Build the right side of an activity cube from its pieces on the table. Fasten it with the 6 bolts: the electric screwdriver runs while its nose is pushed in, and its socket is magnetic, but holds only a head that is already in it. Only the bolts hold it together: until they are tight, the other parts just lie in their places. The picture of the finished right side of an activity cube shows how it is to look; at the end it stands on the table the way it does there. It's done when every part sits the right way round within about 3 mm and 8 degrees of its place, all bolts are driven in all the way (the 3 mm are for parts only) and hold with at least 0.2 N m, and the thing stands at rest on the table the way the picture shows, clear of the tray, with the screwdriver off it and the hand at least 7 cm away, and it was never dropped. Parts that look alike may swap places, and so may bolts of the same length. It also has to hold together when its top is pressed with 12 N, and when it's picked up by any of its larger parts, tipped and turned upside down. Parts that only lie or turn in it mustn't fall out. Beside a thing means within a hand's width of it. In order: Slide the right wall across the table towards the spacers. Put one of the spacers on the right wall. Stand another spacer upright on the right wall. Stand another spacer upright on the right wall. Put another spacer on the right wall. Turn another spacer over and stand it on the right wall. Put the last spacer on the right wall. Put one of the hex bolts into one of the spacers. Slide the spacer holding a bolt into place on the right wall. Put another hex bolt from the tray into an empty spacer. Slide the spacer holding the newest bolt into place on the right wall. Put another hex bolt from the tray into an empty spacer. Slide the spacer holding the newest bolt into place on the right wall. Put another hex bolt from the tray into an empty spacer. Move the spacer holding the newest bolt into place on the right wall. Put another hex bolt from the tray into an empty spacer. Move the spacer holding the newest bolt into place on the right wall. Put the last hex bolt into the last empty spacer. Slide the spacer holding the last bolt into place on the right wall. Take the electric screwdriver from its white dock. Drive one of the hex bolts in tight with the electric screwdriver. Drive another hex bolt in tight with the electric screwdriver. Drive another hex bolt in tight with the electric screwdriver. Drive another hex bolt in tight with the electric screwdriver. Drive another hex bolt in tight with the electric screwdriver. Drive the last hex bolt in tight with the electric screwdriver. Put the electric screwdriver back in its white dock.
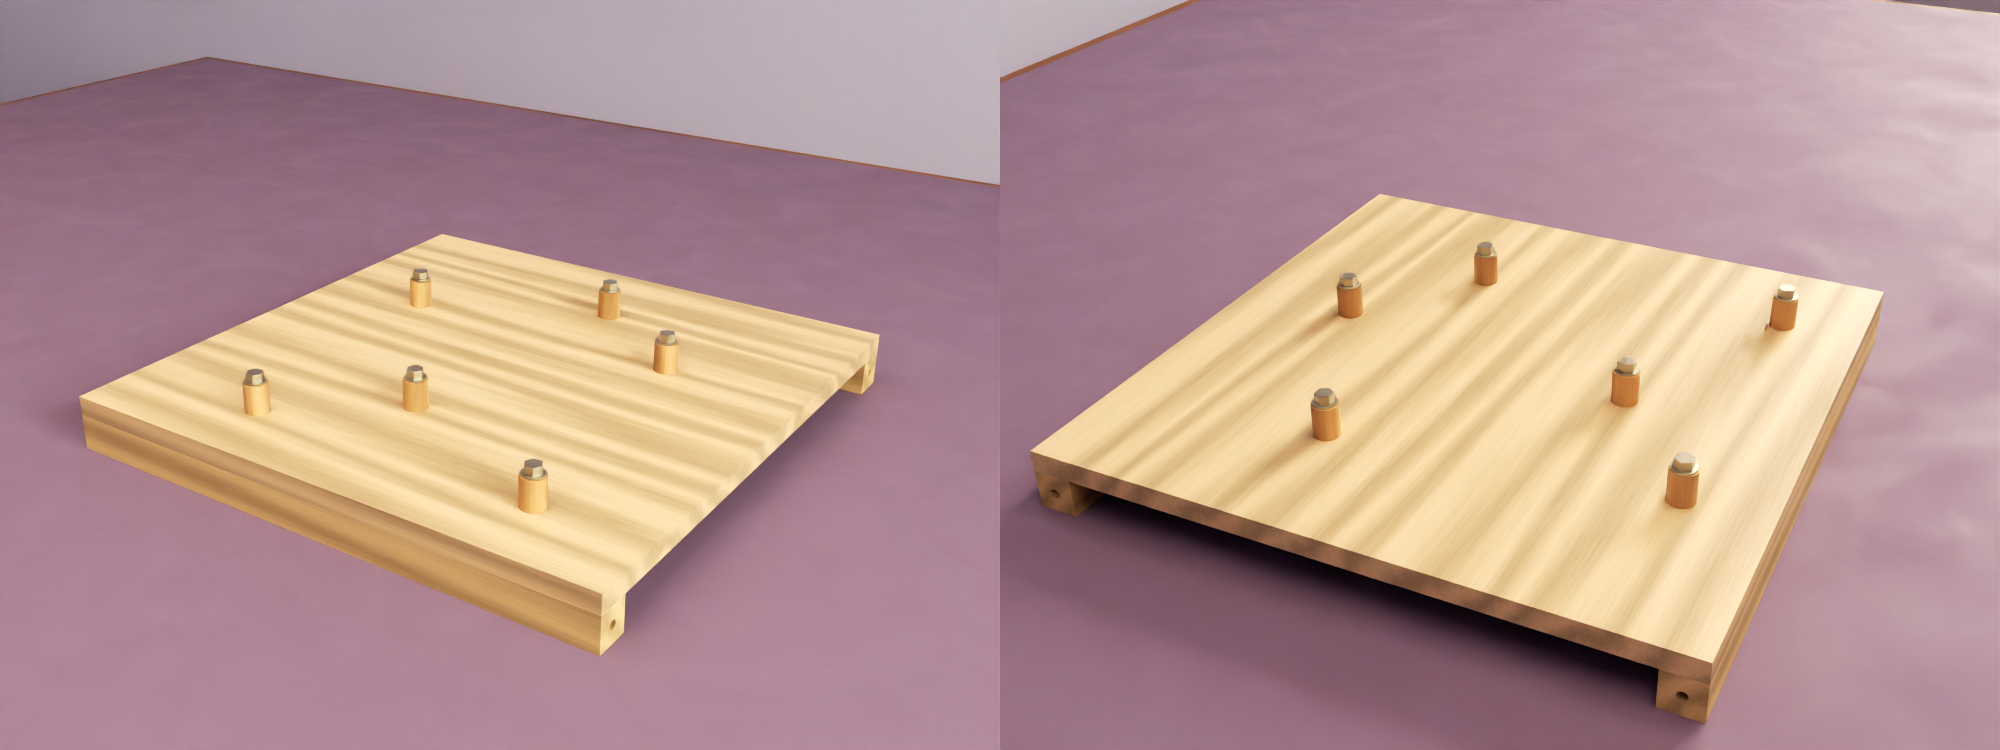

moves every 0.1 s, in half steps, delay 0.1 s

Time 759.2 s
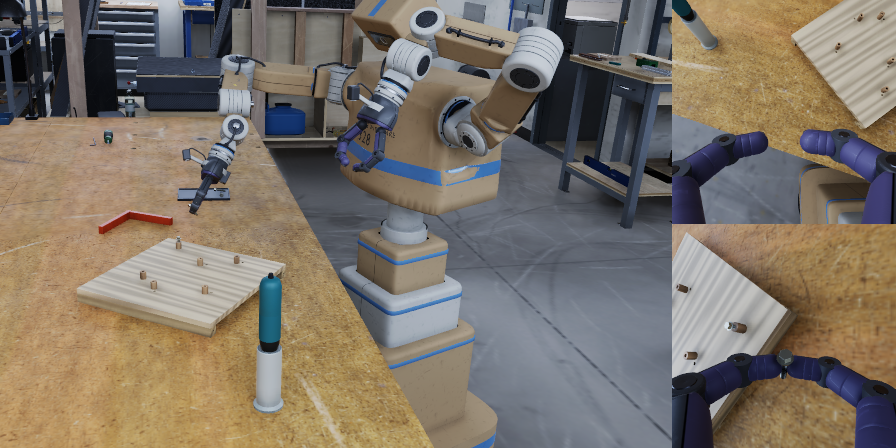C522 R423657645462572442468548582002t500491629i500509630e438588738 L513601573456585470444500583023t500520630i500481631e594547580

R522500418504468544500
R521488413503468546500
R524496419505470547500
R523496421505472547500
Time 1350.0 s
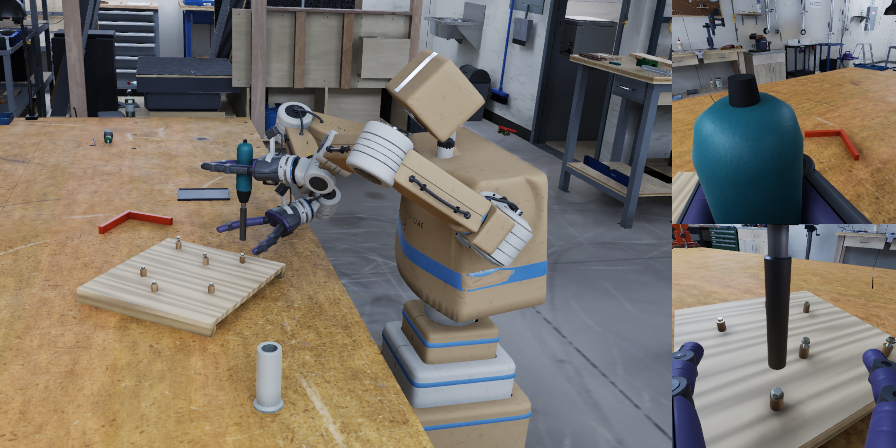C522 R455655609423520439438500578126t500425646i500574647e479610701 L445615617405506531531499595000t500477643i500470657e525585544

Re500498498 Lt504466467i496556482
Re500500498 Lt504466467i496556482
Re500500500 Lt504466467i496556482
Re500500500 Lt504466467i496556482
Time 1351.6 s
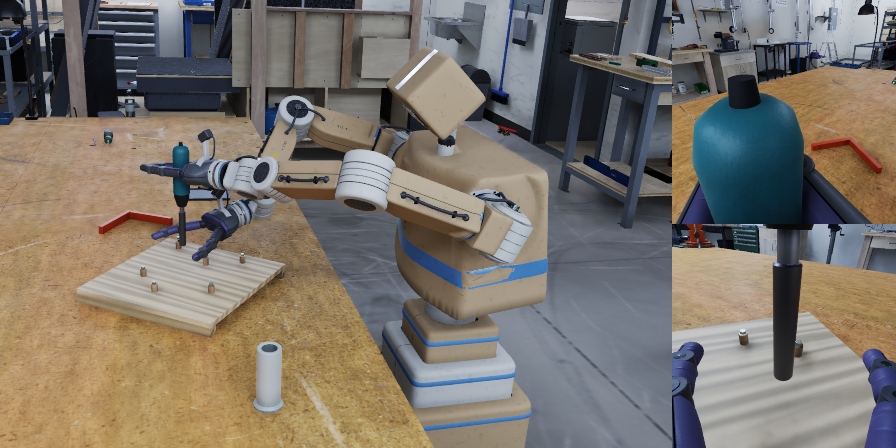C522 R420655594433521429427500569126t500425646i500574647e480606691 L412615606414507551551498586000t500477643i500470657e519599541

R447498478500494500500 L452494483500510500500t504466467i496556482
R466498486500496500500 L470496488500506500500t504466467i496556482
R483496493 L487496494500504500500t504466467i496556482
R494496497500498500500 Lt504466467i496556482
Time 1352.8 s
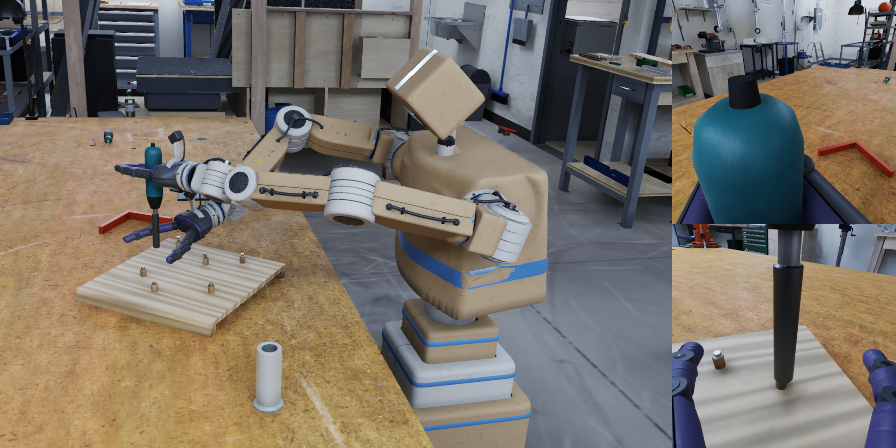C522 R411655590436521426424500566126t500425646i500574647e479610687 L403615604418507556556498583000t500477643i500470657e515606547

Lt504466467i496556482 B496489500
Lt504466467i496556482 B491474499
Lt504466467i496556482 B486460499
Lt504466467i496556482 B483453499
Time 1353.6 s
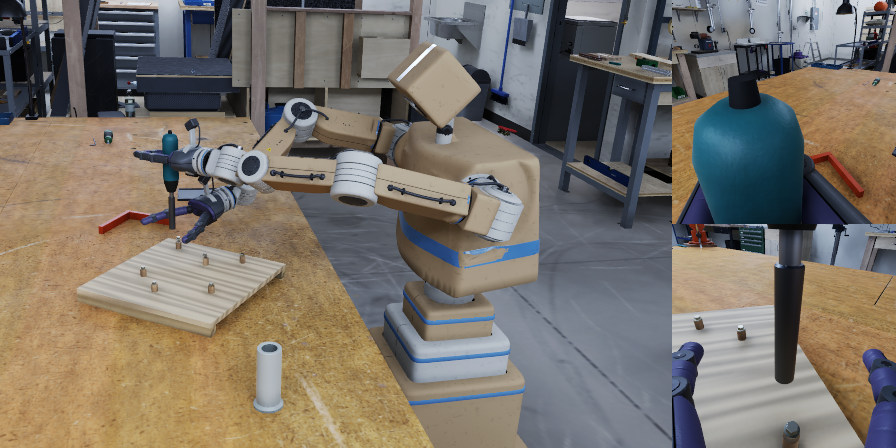C522 R414655620436521426425501566126t500425646i500574647e482610715 L406615634418507557557499582000t500477643i500470657e518606575

Lt504466467i496556482
Lt504466467i496556482
Lt504466467i496556483
Lt504466467i496556483
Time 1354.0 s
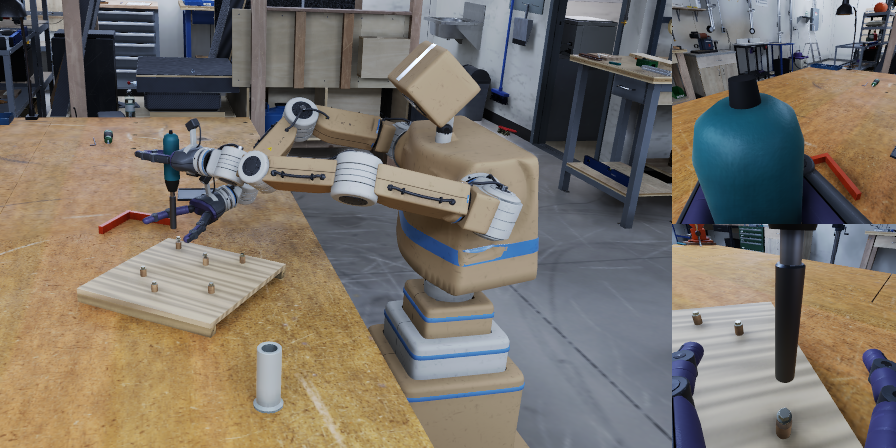C522 R414655620436521426425500566126t500425646i500574647e483610716 L406615633418507557557498582000t500477643i500470657e518606576

Lt504466467i496556482
Lt504466467i496557482
Lt504466467i496557482
Lt504466467i496557482
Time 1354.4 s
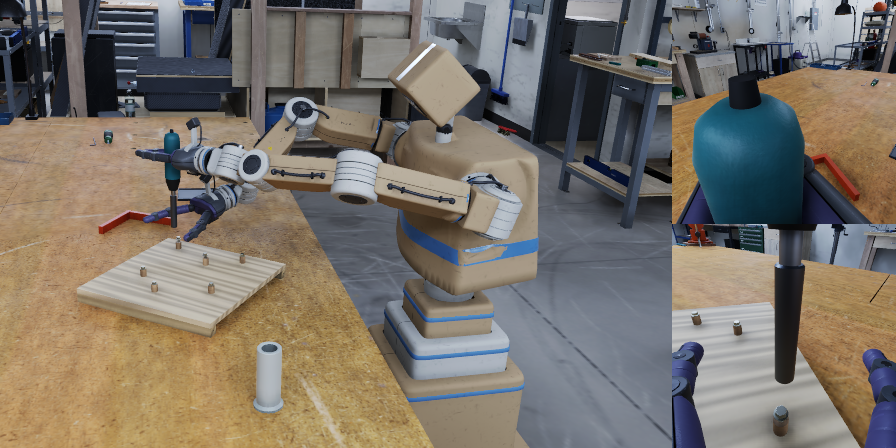C522 R414655620436521426425500566126t500425646i500574647e483610716 L406615634418507557557498582000t500477643i500470658e518606576

Lt504466467i496557482
Lt504466467i496557482
Lt504466467i496557481
Lt504466467i496557481
Lt504466467i496557481
Lt504466467i496557481
Lt504466467i496557481
Lt504466467i496557481
Lt504466467i496557481
Lt504466467i496557481
Lt504466467i496557481
Lt504466467i496557481
Lt504466467i496557481
Lt504466467i496557481
Lt504466467i496557481
Lt504466467i496557481
Lt504466467i496557481
Lt504466467i496557481
Lt504466467i496557481
Lt504466467i496557481
Lt504466467i496557481
Lt504466467i496557481
Lt504466467i496557481
Lt504466467i496557481
Lt504466467i496557480
Lt504466467i496557480
Lt504466467i496557480
Lt504466467i496557481
Lt504466467i496557481
Lt504466467i496557481
Lt504466467i496557481
Lt504466467i496557481
Lt504466467i496557481
Lt504466467i496557481
Lt504466467i496557481
Lt504466467i496556482
Lt504466467i496556482
Lt504466467i496556482
Lt504466467i496556482
Lt504466467i496556482
Lt504466467i496556482
Lt504466467i496556482
Lt504466467i496556482
Lt504466467i496556482
Lt504466467i496556482
Lt504466467i496556482
Lt504466467i496556482
Lt504466467i496556482
Lt504466467i496556482
Lt504466467i496556482
Lt504466467i496556483
Lt504466467i496556483
Lt504466467i496556483
Lt504466467i496556482
Lt504466467i496557482
L508498501t504466467i496557482
L511500506498498500500t504466467i496556482
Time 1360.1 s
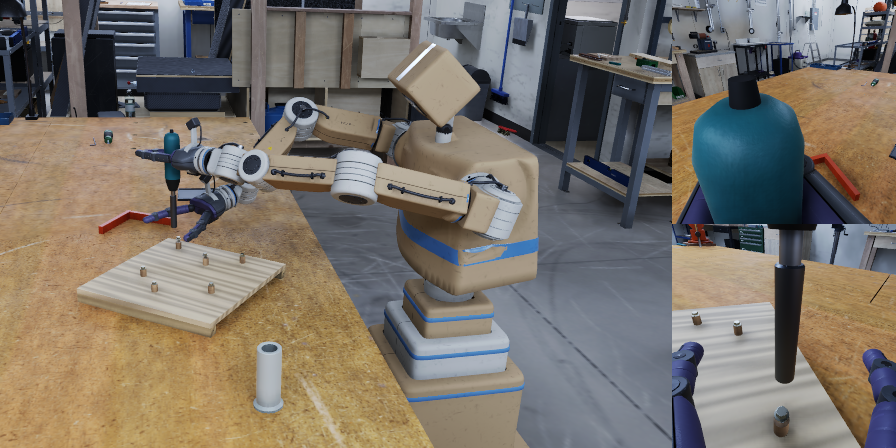C522 R414655620436521426425500566126t500425646i500574647e483610716 L406615634418507557557498582000t500477643i500470657e518606576

L513504508t504466467i496556482
L512510510498498498500t504466467i496557482
L509516506498498498500t504466467i496557482
L508518503t504466467i496557482
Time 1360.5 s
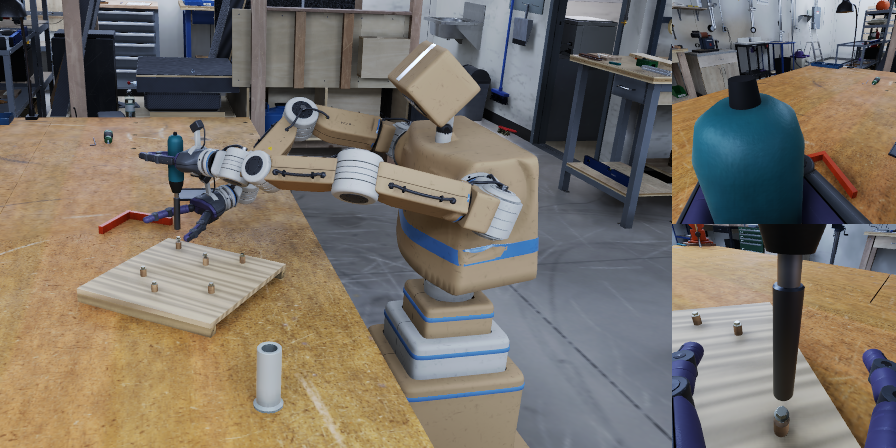C522 R414655620436521426425500566126t500425646i500574647e483610716 L408617636417508555555498583000t500477643i500470657e518605575

L506516499t504466467i496557481
L504508499t504466467i496557481
L504502499t504466467i496557481
Lt504466467i496557481
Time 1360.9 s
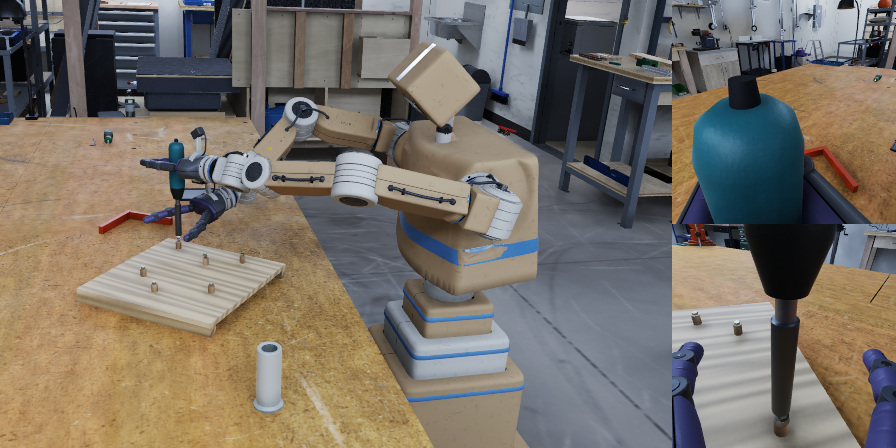C522 R414655620436521426425500566126t500425646i500574647e483610716 L408620636417508555555499583000t500477643i500470657e518607575

Lt504466467i496557481
Lt504466467i496557481
Lt504466467i496557481
Lt504466467i496557481
Lt504466467i496557481
Lt504466467i496557481
Lt504466467i496557481
Lt504466467i496557481
Lt504466467i496557481
Lt504466467i496557481
Lt504466467i496557481
Lt504466467i496557481
Lt504466467i496557481
Lt504466467i496557481
Lt504466467i496557481
Lt504466467i496557481
Lt504466467i496557481
Lt504466467i496557481
Lt504466467i496557481
Lt504466467i496557481
Lt504466467i496557481
Lt504466467i496557481
Lt504466467i496557481
Lt504466467i496557481
Lt504466467i496557481
Lt504466467i496557481
Lt504466467i496557481
Lt504466467i496557481
Lt504466467i496557481
Lt504466467i496557481
Lt504466467i496557481
Lt504466467i496557481
Lt504466467i496557481
L502498500t504466467i496557481
L502500500t504466467i496557481
L504500501t504466467i496557481
L504500499t504466467i496557481
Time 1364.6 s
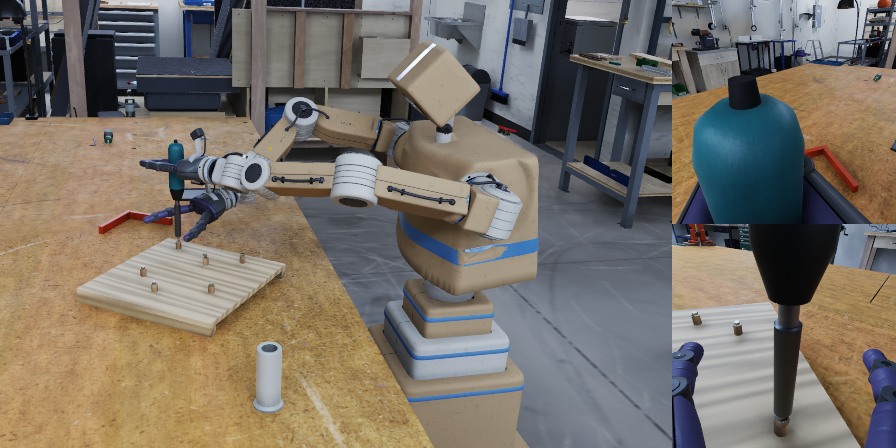C522 R414655620436521426425500566126t500425646i500574647e483610716 L408621636417508555555499583000t500477643i500470657e518607575

L504500499t504466467i496557481
L504500499t504466467i496557481
Lt504466467i496557481
Lt504466467i496557481
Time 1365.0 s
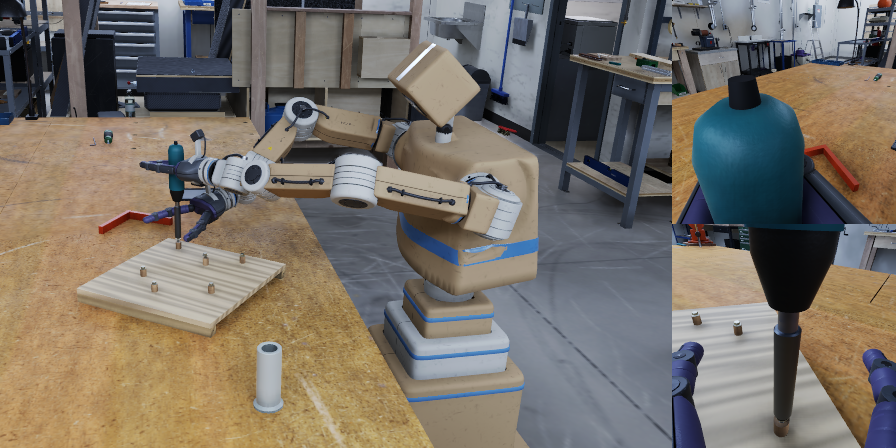C522 R414655620436521426425500566126t500425646i500574647e483610716 L408622636417508555555499583000t500477643i500470657e517608575

Lt504466467i496557481
Lt504466467i496557481
Lt504466467i496557481
Lt504466467i496557481
Lt504466467i496557481
Lt504466467i496557481
Lt504466467i496557481
Lt504466467i496557481
Lt504466467i496557481
Lt504466467i496557481
Lt504466467i496557481
Lt504466467i496557481
Lt504466467i496557481
Lt504466467i496557481
Lt504466467i496557481
Lt504466467i496557481
Lt504466467i496557481
Lt504466467i496557481
Lt504466467i496557481
Lt504466467i496557481
Lt504466467i496557481
Lt504466467i496557481
Lt504466467i496557481
Lt504466467i496557481
Lt504466467i496557481
Lt504466467i496557481
Lt504466467i496558480
Lt504466467i496558480
Lt504466467i496557480
Lt504466467i496557480
Lt504466467i496557481
Lt504466467i496557481
Lt504466467i496557481
Lt504466467i496557481
Lt504466467i496557481
Lt504466467i496557481
Lt504466467i496557481
Lt504466467i496556482
Lt504466467i496556482
Lt504466467i496556482
Lt504466467i496556482
Lt504466467i496556482
Lt504466467i496556482
Lt504466467i496556482
Lt504466467i496556482
Lt504466467i496556482
Lt504466467i496556482
Lt504466467i496556482
Lt504466467i496556482
Lt504466467i496556482
Lt504466467i496556483
Lt504466467i496556483
Lt504466467i496556483
Lt504466467i496556482
Lt504466467i496557482
Lt504466467i496557482
Lt504466467i496556482
Lt504466467i496556482
Lt504466467i496556482
Lt504466467i496557482
Lt504466467i496557482
Lt504466467i496557482
Lt504466467i496557482
Lt504466467i496557481
Lt504466467i496557481
Lt504466467i496557481
Lt504466467i496557481
Lt504466467i496557481
Lt504466467i496557481
Lt504466467i496557481
Lt504466467i496557481
Lt504466467i496557481
Lt504466467i496557481
Lt504466467i496557481
Lt504466467i496557481
Lt504466467i496557481
Lt504466467i496557481
L506496499t504466467i496557481
Lt504466467i496557481
L508496499t504466467i496557481
Lt504466467i496557481
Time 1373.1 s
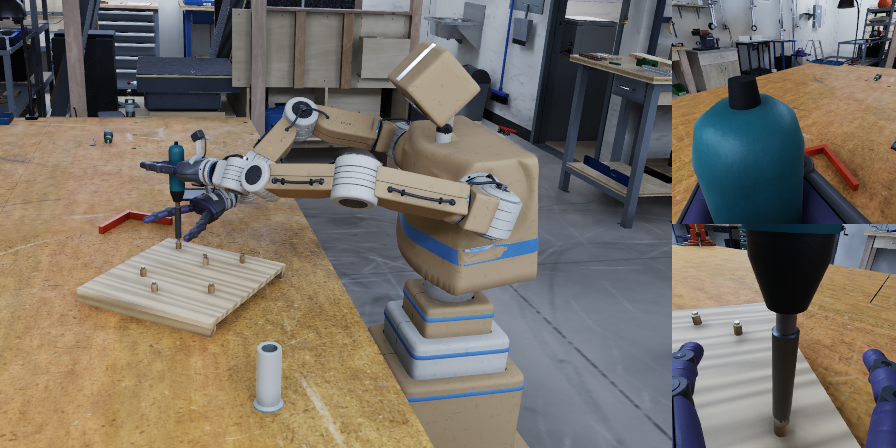C522 R414655620436521426425500566126t500425646i500574647e483610716 L408622636417508555555499583000t500477643i500470657e518608575

Lt504466467i496557481
Lt504466467i496557481
L504498499t504466467i496557481
Lt504466467i496557481
L504500499t504466467i496557481
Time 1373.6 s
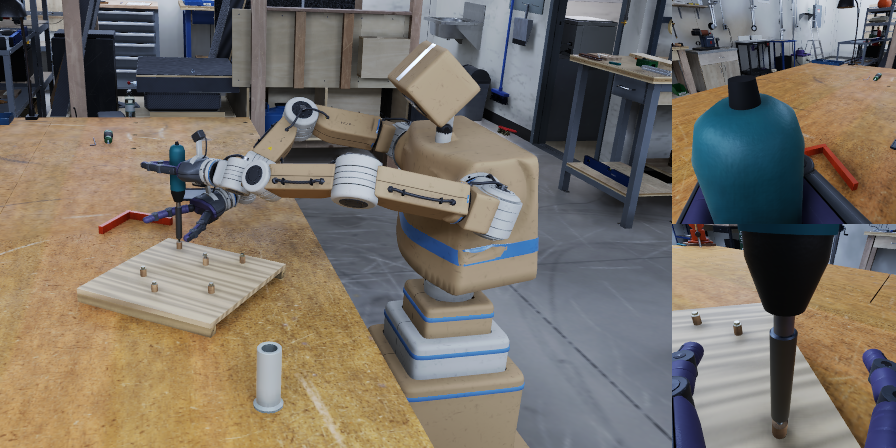C522 R414655620436521426425500566126t500425646i500574647e483610716 L408622636417508555555499583000t500477643i500470657e518608574

Lt504466467i496557481
L504498499t504466467i496557481
Lt504466467i496557481
Lt504466467i496557481
Lt504466467i496557481
Lt504466467i496557481
Lt504466467i496557481
Lt504466467i496557481
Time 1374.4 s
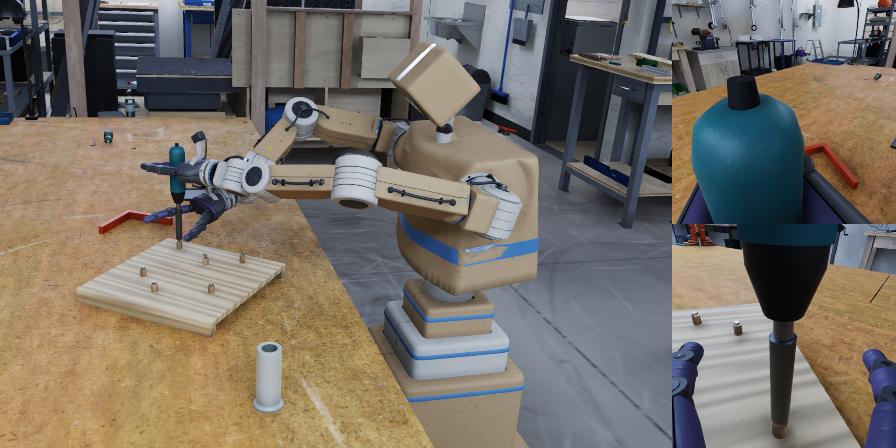C522 R414655620436521426425500566126t500425646i500574647e483610716 L408623636417508555555499583000t500477643i500470657e518608574

Lt504466467i496557481
Lt504466467i496557481
Lt504466467i496557481
Lt504466467i496557481
Lt504466467i496557481
Lt504466467i496557481
Lt504466467i496557481
Lt504466467i496557481
Lt504466467i496557481
Lt504466467i496557481
Lt504466467i496557481
Lt504466467i496557481
Lt504466467i496557481
Lt504466467i496557481
Lt504466467i496557481
Lt504466467i496557481
Lt504466467i496557481
Lt504466467i496557481
Lt504466467i496557481
Lt504466467i496557481
Lt504466467i496557481
Lt504466467i496557481
Lt504466467i496557481
Lt504466467i496557481
Lt504466467i496557481
Lt504466467i496557481
Lt504466467i496557481
Lt504466467i496557481
Lt504466467i496557481
Lt504466467i496557481
L504498501t504466467i496557481
L504502501t504466467i496557481
L504504501t504466467i496557481
L504508499t504466467i496557481
L504510499t504466467i496557481
Lt504466467i496557481
Lt504466467i496557481
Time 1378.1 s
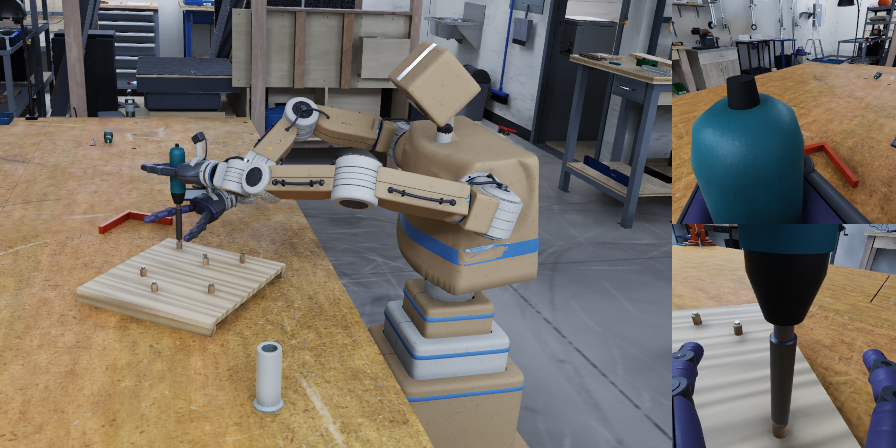C522 R414655620436521426425500566126t500425646i500574647e483610716 L408623636417508555555499583000t500477643i500470657e518608574

L504506501t504466467i496557481
Lt504466467i496557481
L504506501t504466467i496557481
Lt504466467i496557481
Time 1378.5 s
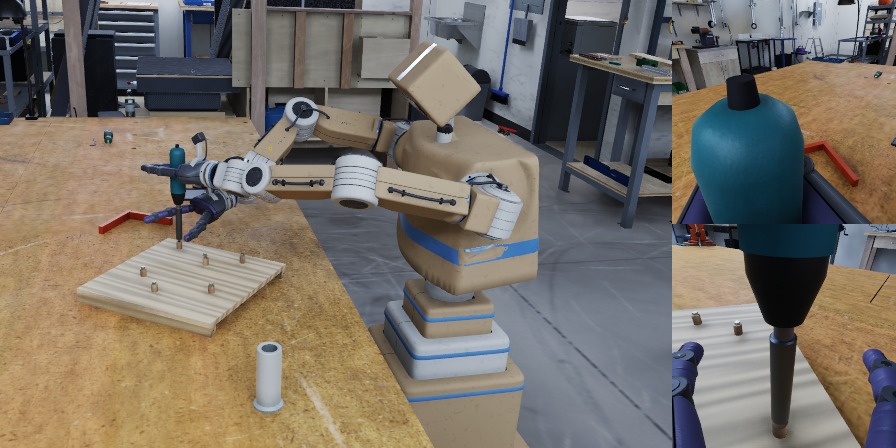C522 R414655620436521426425500566126t500425646i500574647e483610716 L408624636417509555555499583000t500477643i500470657e518608575

L504502501t504466467i496557481
L504498501t504466467i496557481
L504494501t504466467i496557481
L504494501t504466467i496557481
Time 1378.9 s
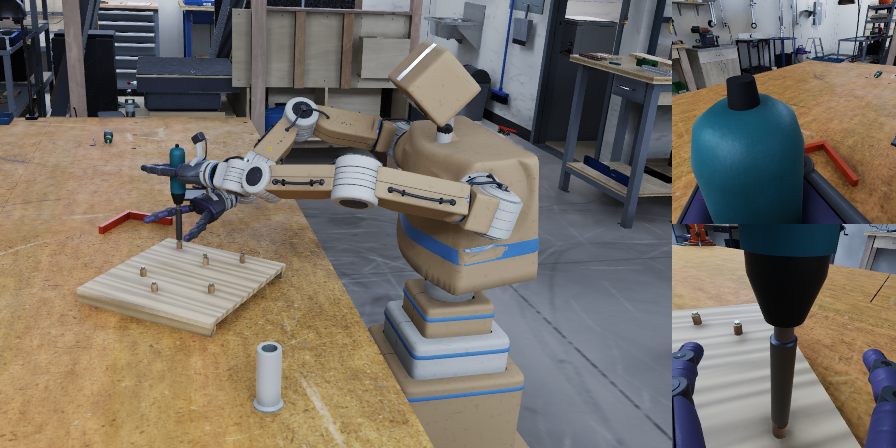C522 R414655620436521426425500566126t500425646i500574647e483610716 L408623636417509555555499583000t500477643i500470657e518608575

Lt504466467i496557481
Lt504466467i496557481
L506496499t504466467i496557481
Lt504466467i496557481
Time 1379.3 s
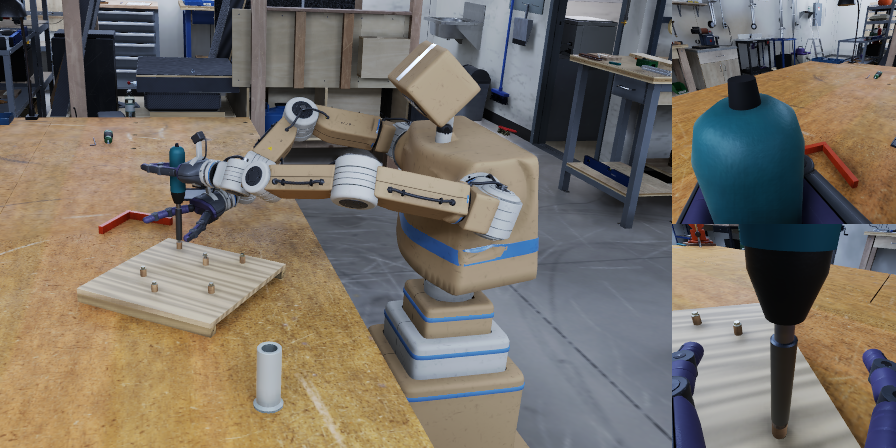C522 R414655620436521426425500566126t500425646i500574647e483610716 L408623636417508555555499583000t500477643i500470657e518608575

L504496499t504466467i496557481
Lt504466467i496557481
Lt504466467i496557481
Lt504466467i496557481
Lt504466467i496557481
Lt504466467i496557481
Lt504466467i496557481
Lt504466467i496557481
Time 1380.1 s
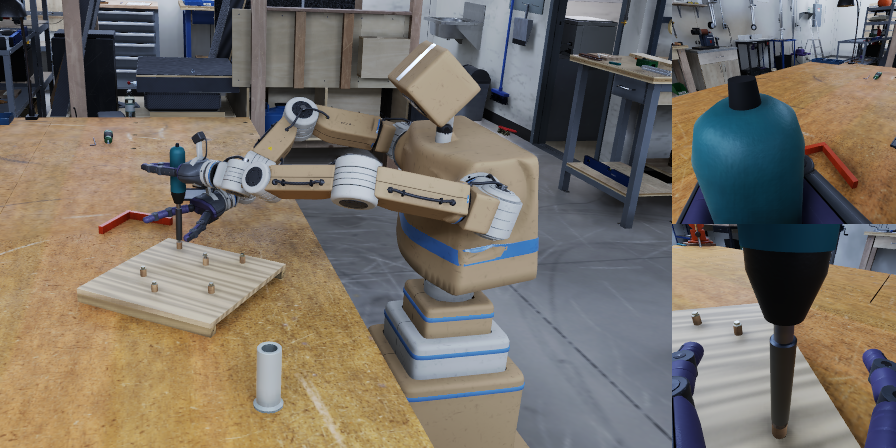C522 R414655620436521426425500566126t500425646i500574647e483610716 L408623636417508555555499583000t500477643i500470657e518608574

Lt504466467i496557481
Lt504466467i496557481
Lt504466467i496557481
Lt504466467i496557481
Lt504466467i496557481
Lt504466467i496557481
Lt504466467i496557481
Lt504466467i496557481
Lt504466467i496557481
Lt504466467i496557481
Lt504466467i496557481
Lt504466467i496557481
Lt504466467i496557481
Lt505466467i496557481
Lt505466467i496557481
Lt505466467i496557481
Lt505466467i495557481
Lt505466467i495557481
Lt505466467i495557481
Lt505466467i495557481
Lt505466467i495557481
Lt505466467i495557481
Lt505466467i495557481
Lt505466467i495557481
Lt505466467i495557481
L504500501t505466467i495557481
L504504501t505466467i495557481
L504508499t505466467i495557481
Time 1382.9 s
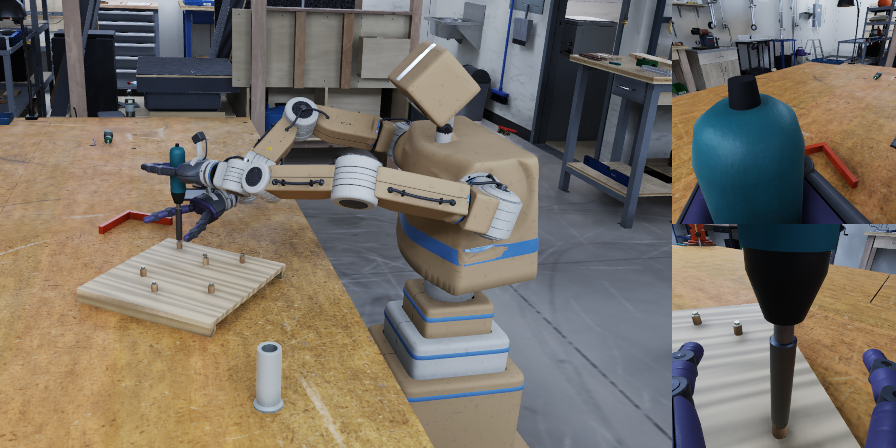C522 R414655620436521426425500566126t500425646i500574647e483610716 L408623636417508555555499583000t500477643i500470657e518608575

L504508499t505466467i495557481
L504508499t505466467i495557481
Lt505466467i495557481
Lt505466467i495557481
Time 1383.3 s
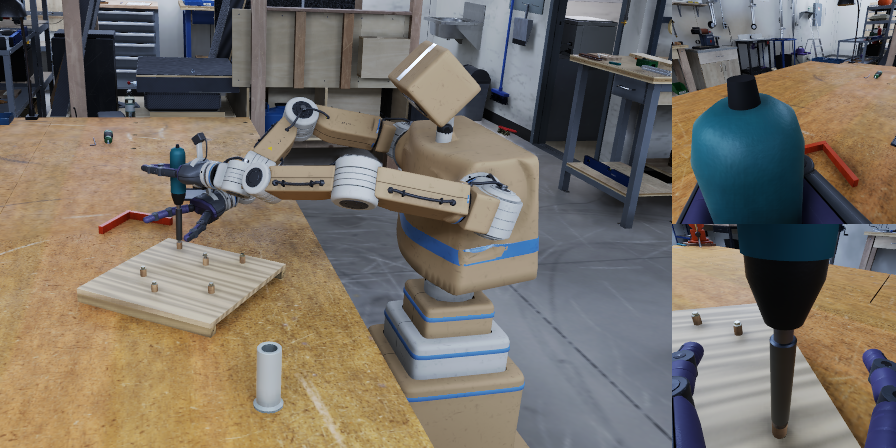C522 R414655620436521426425500566126t500425646i500574647e483610716 L408624636417509555555499583000t500477643i500470657e518608574

Lt505466467i495557481
L502504500t505466467i495557481
Lt505466467i495557481
L504506501t505466467i495557481
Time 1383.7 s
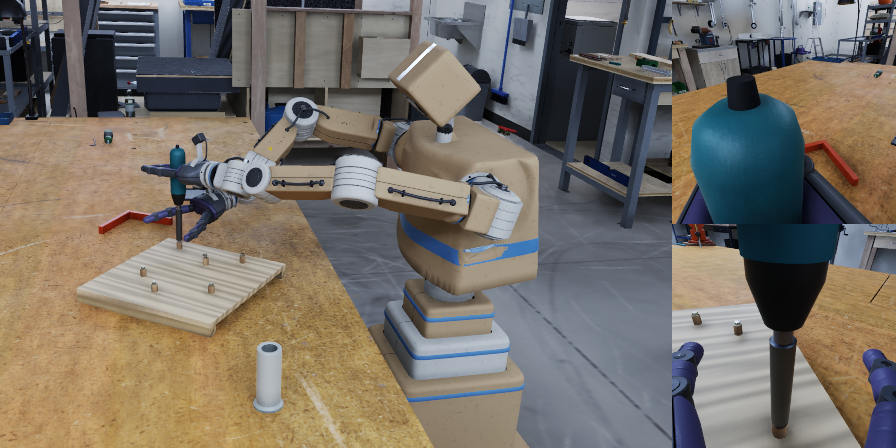C522 R414655620436521426425500566126t500425646i500574647e483610716 L408624636417509555555499583000t500477643i500470657e517608575

Lt505466467i495557481
Lt505466467i495557481
L504506499t505466467i495557481
Lt505466467i495557481
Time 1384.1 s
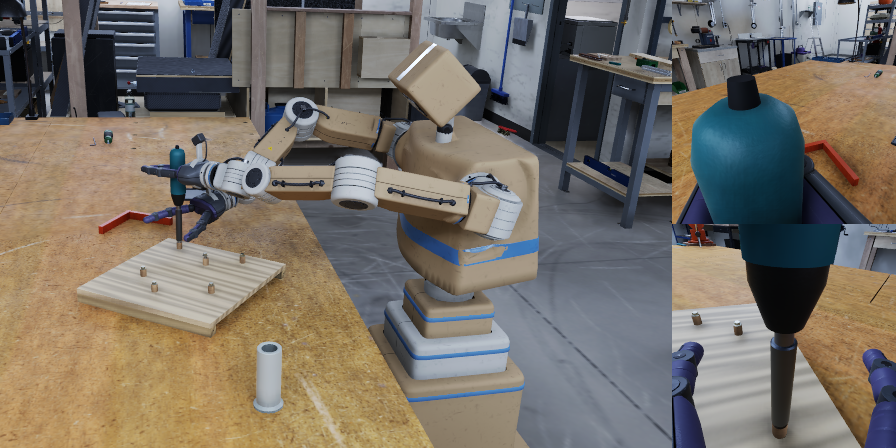C522 R414655620436521426425500566126t500425646i500574647e483610716 L408624636417509555555499583000t500477643i500470657e517608575

Lt505466467i495557481
Lt505466467i495557481
L504506499t505466467i495557481
Lt505466467i495557481
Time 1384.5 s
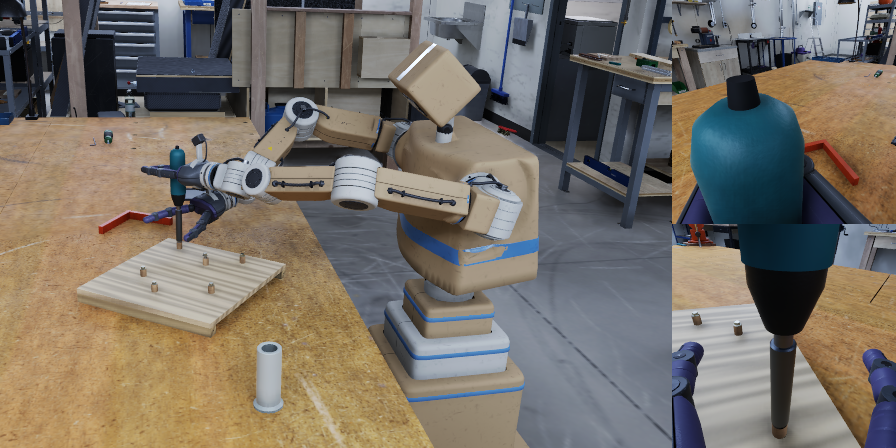C522 R414655620436521426425500566126t500425646i500574647e483610716 L408624636417509555555499583000t500477643i500470657e517609575

Lt505466467i495557481
Lt505466467i495557481
L504506501t505466467i495557481
Lt505466467i495557481
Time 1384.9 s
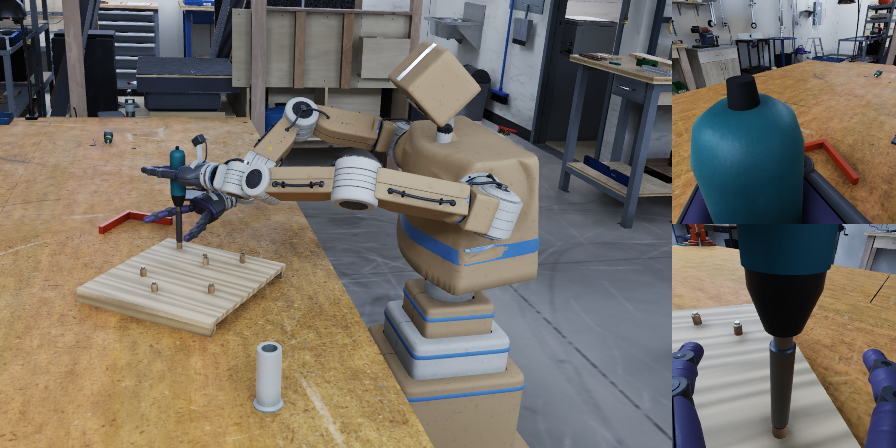C522 R414655620436521426425500566126t500425646i500574647e483610716 L408625636417509555555499583000t500477643i500470657e517609574

Lt505466467i495557481
Lt505466467i495557481
Lt505466467i495557481
L504506499t505466467i495557481
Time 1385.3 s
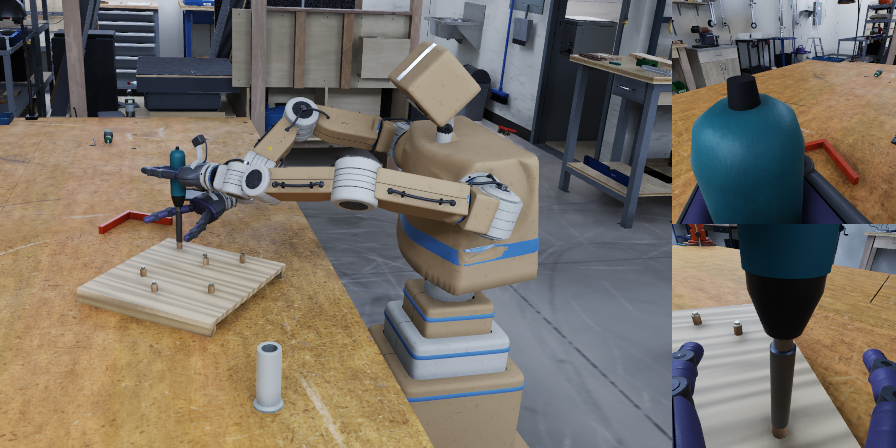C522 R414655620436521426425500566126t500425646i500574647e483610716 L408625636417509555555499583000t500477643i500470657e517609575

Lt505466467i495557481
L504506501t505466467i495557481
Lt505466467i495557481
Lt505466467i495557481
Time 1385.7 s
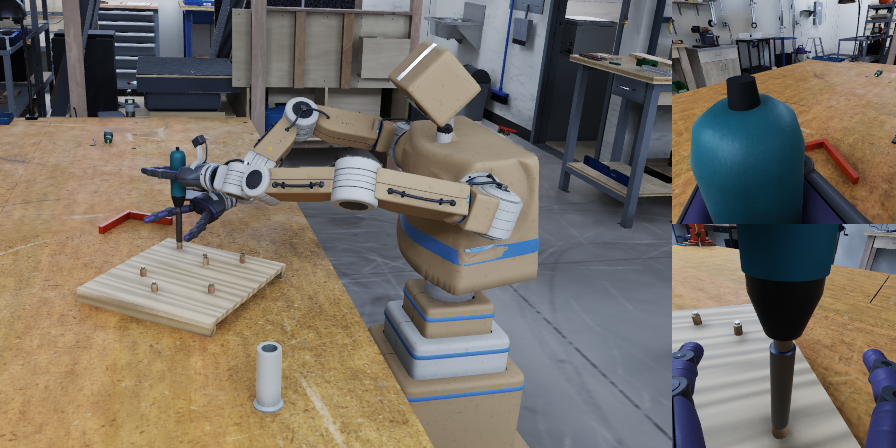C522 R414655620436521426425500566126t500425646i500574647e483610716 L408625636417509555555499584000t500477643i500470657e517609575

Lt505466467i495557481
Lt505466467i495557481
Lt505466467i495557481
Lt505466467i495557481
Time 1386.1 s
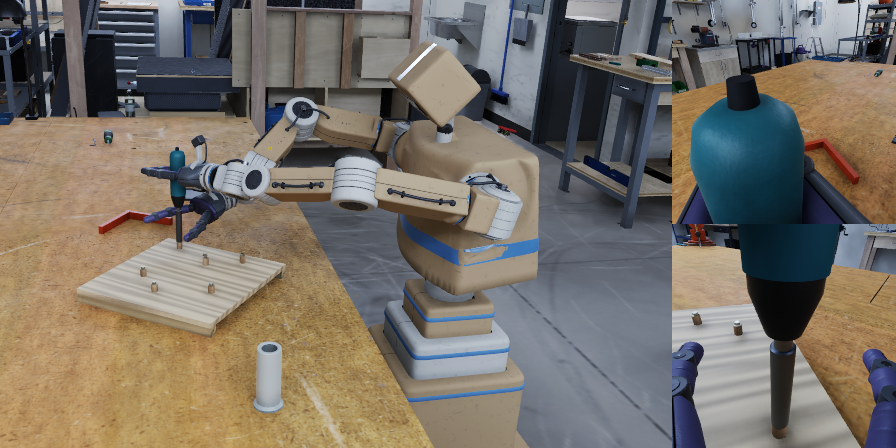C522 R414655620436521426425500566126t500425646i500574647e483610716 L408625636417509555555499583000t500477643i500470657e517609575

Lt505466467i495557481
L504502501t505466467i495557481
L504498501t505466467i495557481
L504494501t505466467i495557481
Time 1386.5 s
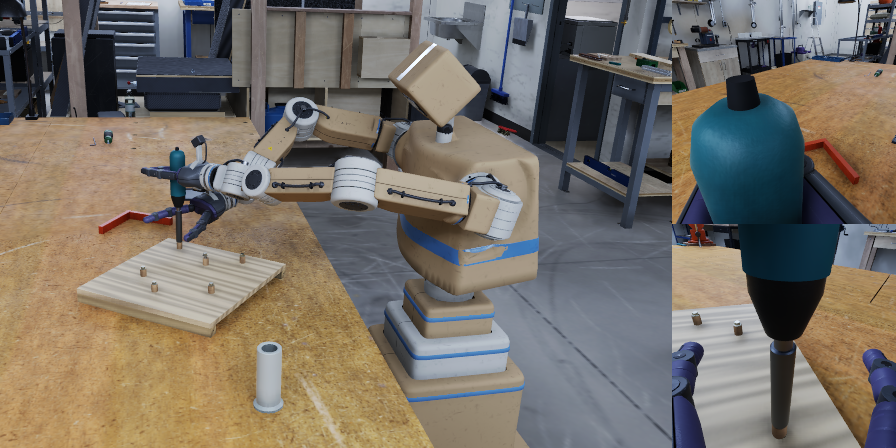C522 R414655620436521426425500566126t500425646i500574647e483610716 L408625636417509555555499583000t500477643i500470657e517609575

L504492499t505466467i495557481
Lt505466467i495557481
Lt505466467i495557481
L504496501t505466467i495557481
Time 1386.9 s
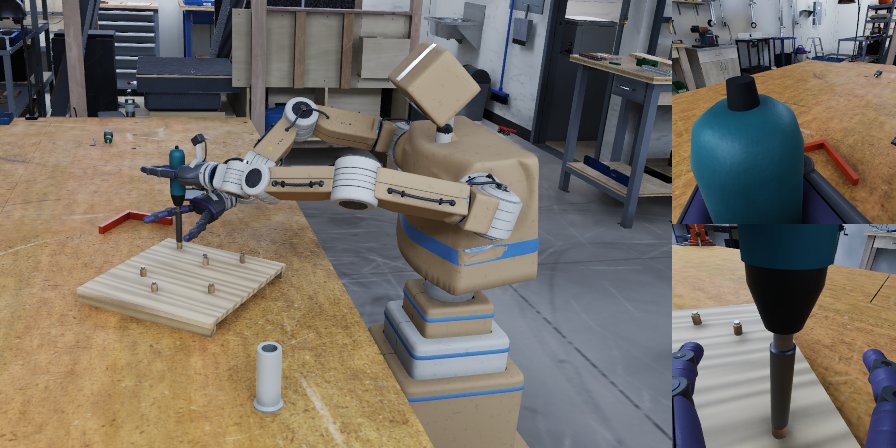C522 R414655620436521426425500566126t500425646i500574647e483610716 L408624636417509555555499583000t500477643i500470657e517609574

Lt505466467i495557481
Lt505466467i495557481
Lt505466467i495557481
Lt505466467i495557481
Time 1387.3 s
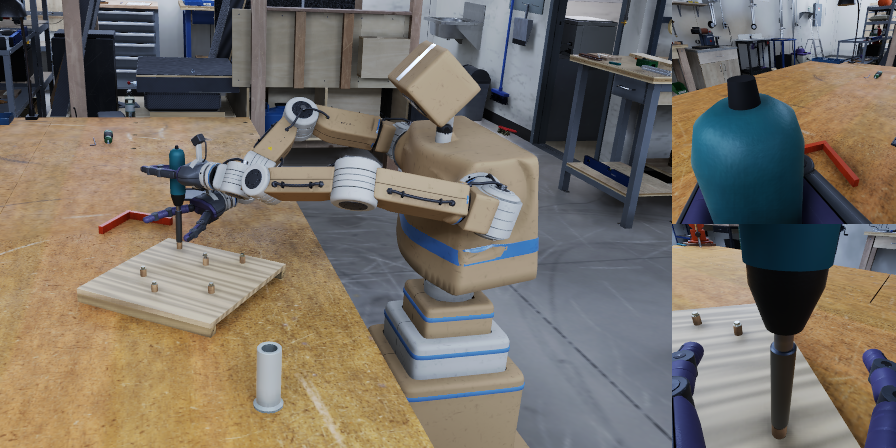C522 R414655620436521426425500566126t500425646i500574647e483610716 L408624636417508555555499583000t500477643i500470657e517609575

Lt505466467i495557481
Lt505466467i495557481
Lt505466467i495557481
Lt505466467i495557481
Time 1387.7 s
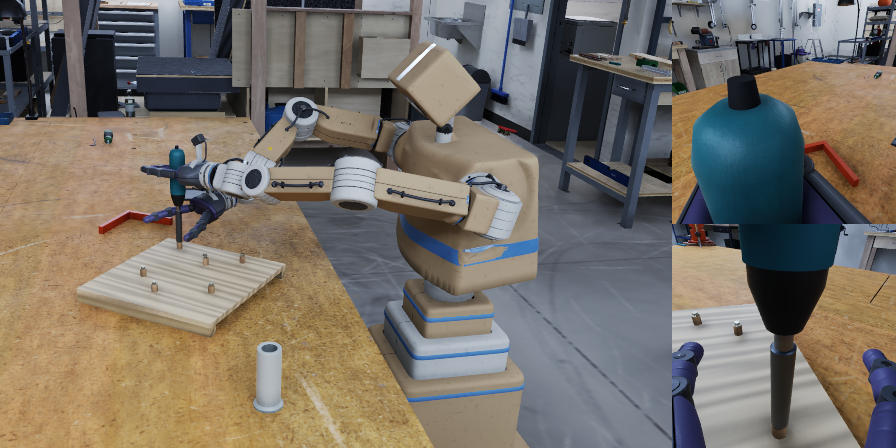C522 R414655620436521426425500566126t500425646i500574647e483610716 L408624636417508555555499583000t500477643i500470657e517609575

Lt505466467i495557481
Lt505466467i495557481
Lt505466467i495557481
Lt505466467i495557481
Lt505466467i495557481
Lt505466467i495557481
Lt505466467i495557481
Lt505466467i495557481
Lt505466467i495557481
Lt505466467i495557481
Lt505466467i495557481
Lt505466467i495557481
Lt505466467i495557481
Lt505466467i495557481
Lt505466467i495557481
Lt505466467i495557481
Lt505466467i495557481
Lt505466467i495557481
Lt505466467i495557481
Lt505466467i495557481
Lt505466467i495557481
Lt505466467i495557481
Lt505466467i495557481
Lt505466467i495557481
Lt505466467i495557481
L504494499t505466467i495557481
L504488499t505466467i495557481
L504482499t505466467i495557481
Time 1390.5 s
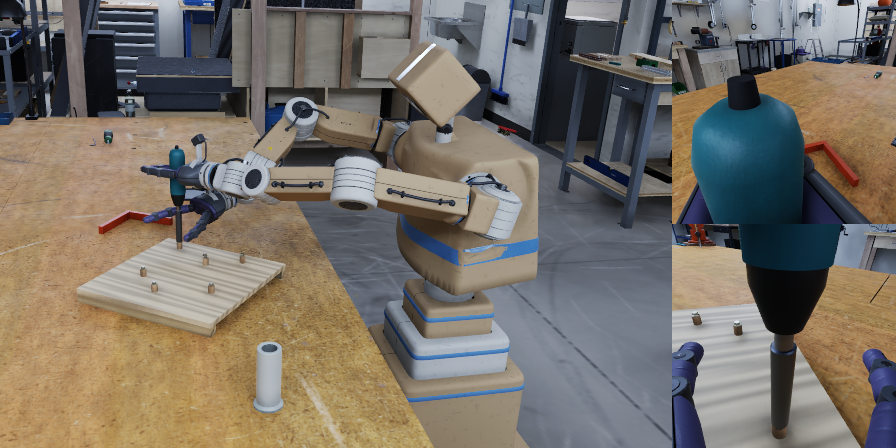C522 R414655620436521426425500566126t500425646i500574647e483610716 L408624636417508555555499583000t500477643i500470657e517609575

L504474499t505466467i495557481
L506466499t505466467i495557481
L506460499t505466467i495557481
L504460501t505466467i495557481
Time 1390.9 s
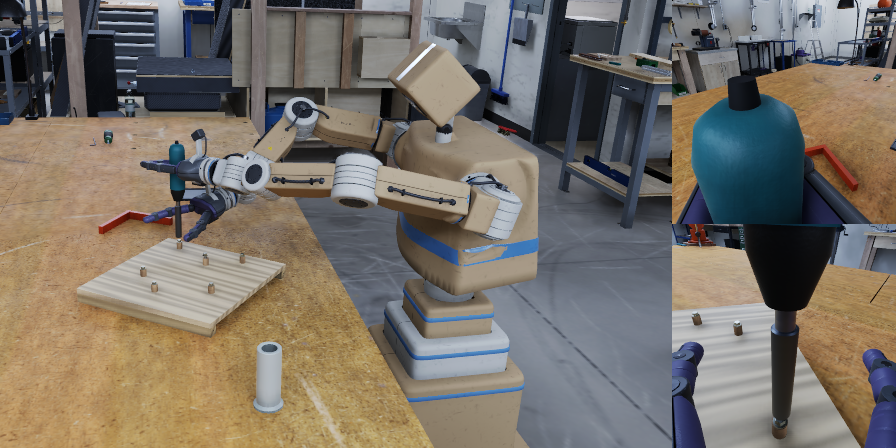C522 R414655620436521426425500566126t500425646i500574647e483610716 L408619636417508555555499583000t500477643i500470657e518605575

L504472501t505466467i495557481
L504482501t505466467i495557481
Lt505466467i495557481
Lt505466467i495557481
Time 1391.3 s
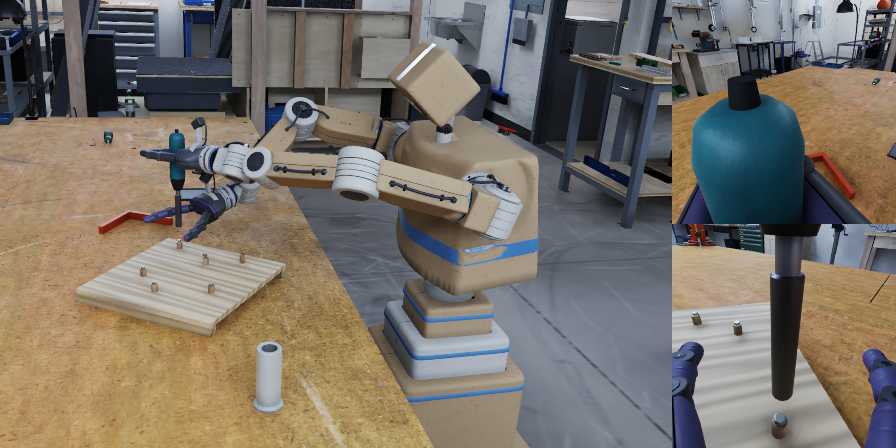C522 R414655620436521426425500566126t500425646i500574647e483610716 L408615636417508555555499583000t500477643i500470657e519604575

Lt505466467i495557481
Lt505466467i495557481
Lt505466467i495557481
Lt505466467i495557481
Lt505466467i495557481
Lt505466467i495557481
Lt505466467i495557481
Lt505466467i495557481
Lt505466467i495557481
Lt505466467i495557481
Lt505466467i495557481
Lt505466467i495557481
Lt505466467i495557481
Lt505466467i495557481
Lt505466467i495557481
Lt505466467i495557481
Lt505466467i495557481
Lt505466467i495557481
Lt505466467i495557481
Lt505466467i495557481
Lt505466467i495557481
Lt505466467i495557481
Lt505466467i495557481
Lt505466467i495557481
Lt505466467i495557481
Lt505466467i495557481
Lt505466467i495557481
Lt505466467i495557481
Lt505466467i495557481
Lt505466467i495557481
Lt505466467i495557481
Lt505466467i495557481
Lt505466467i495557481
Lt505466467i495557481
Lt505466467i495557481
Lt505466467i495557481
Lt505466467i495557481
Lt505466467i495557481
Lt505466467i495557481
Lt505466467i495557481
Lt505466467i495557481
Lt505466467i495557481
Lt505466467i495557481
Lt505466467i495557481
Lt505466467i495557481
Lt505466467i495557481
Lt505466467i495557481
Lt505466467i495557481
Lt505466467i495557481
Lt505466467i495557481
Lt505466467i495557481
Lt505466467i495557481
Lt505466467i495557481
Lt505466467i495557481
Lt505466467i495557481
Lt505466467i495557481
Lt505466467i495557481
Lt505466467i495557481
Lt505466467i495557481
Lt505466467i495557481
Lt505466467i495557481
Lt505466467i495557481
R507496497 L509496494t505466467i495557481
R514496490500498500500 L515496486t505466467i495557481
R527496476500494500500 L525496472498498500500t505466467i495557481
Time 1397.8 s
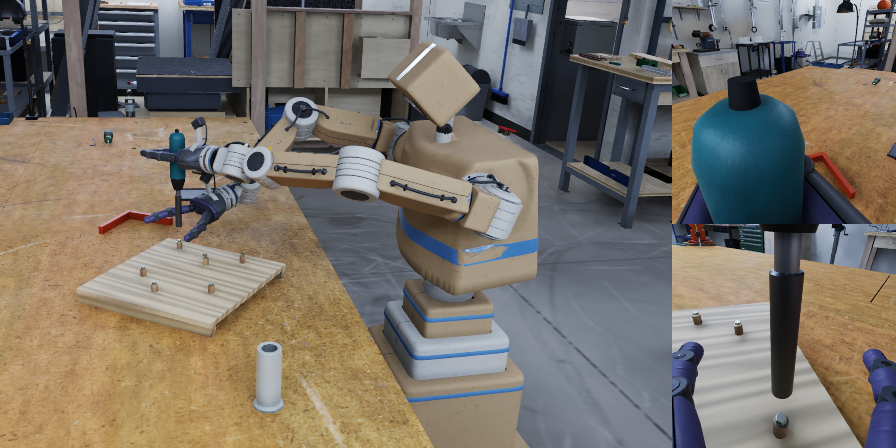C522 R415655619436521426424501566126t500425646i500574647e483610716 L409615635417508555555499583000t500477643i500470657e519603573

R540496460500490500500 L538496456t505466467i495557481
R552496450500488500500 L549496444498496498500t505466467i495557481
R559498446500486500500 L554498437t505466467i495557481
R560498448500486502500 L554498439498498498500t505466467i495557481
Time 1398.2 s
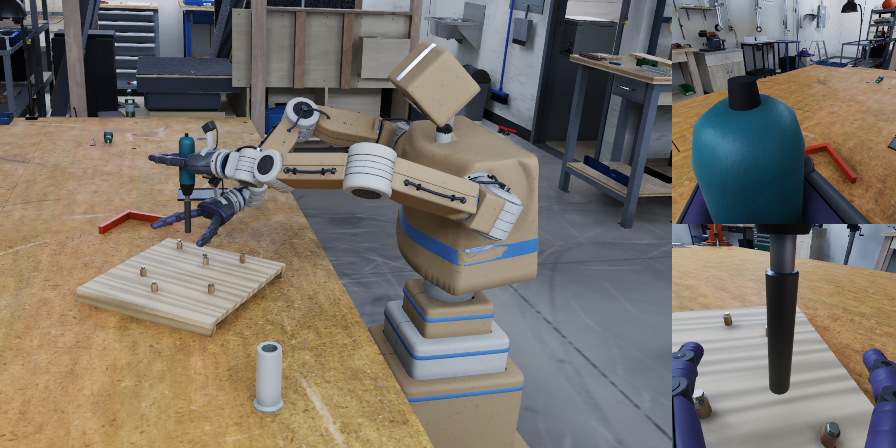C522 R425655609442521421419501559126t500425646i500574647e483610711 L418615624415508553553499585000t500477643i500470657e525598560

R556498451500486502500 L549496444500498500500t505466467i495557481
R544498461500490500500 L538496456t505466467i495557481
R531498473500492500500 L528498468498500498500t505466467i495557481
R517496487 L515496484t505466467i495557481
